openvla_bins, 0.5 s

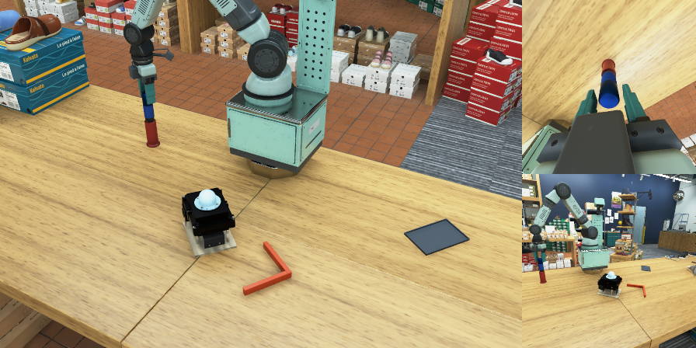R -379 -260 1768, 0 82 57, -52 -49 70, 48. Camera 973, 0 -82 -57

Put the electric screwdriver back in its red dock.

129 106 113 128 128 128 131
